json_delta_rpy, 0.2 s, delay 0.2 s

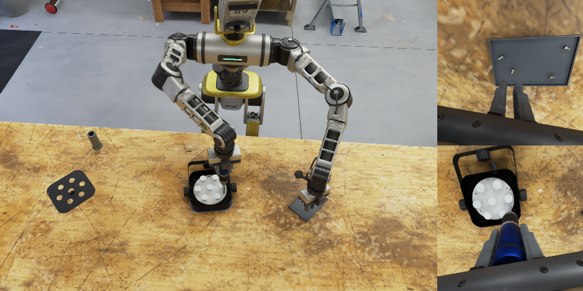R 523 -6 218, 0 0 -100, -24 97 0, 34. L 566 340 54, 11 3 -99, -53 85 -4, 12. Base. Camera 1158 27 1245, -59 -5 -81, -8 100 0

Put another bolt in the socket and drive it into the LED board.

{"right": {"grip": 0.22}, "left": {"position": {"x": -0.7, "y": -0.8, "z": -9.4}, "rotation": {"roll": 1.1, "pitch": -1.7, "yaw": -0.2}}}
